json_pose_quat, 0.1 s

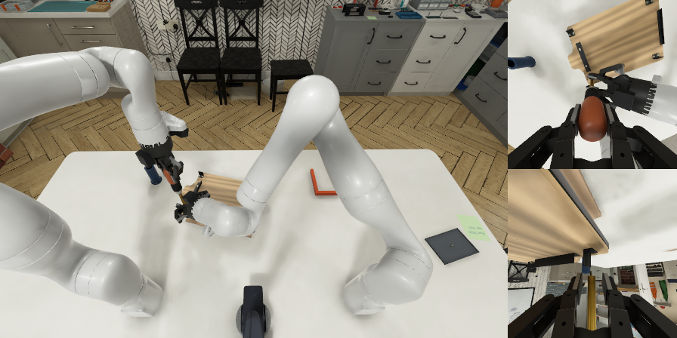R 326 232 897, 52 62 -59, -77 64 0, 30. L 333 238 1057, -2 -1 -100, -57 -82 2, 34. Camera -84 -1 1581, 63 -1 -77, -1 -100 0
{"right": {"position": [0.326, 0.232, 0.897], "rotation": [0.410, -0.376, 0.808, 0.194], "gripper": 0.030}, "left": {"position": [0.333, 0.238, 1.057], "rotation": [0.008, 0.954, -0.299, -0.008], "gripper": 0.034}}

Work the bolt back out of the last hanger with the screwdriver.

{"left": {"position": [0.333, 0.238, 1.058], "gripper": 0.000}}
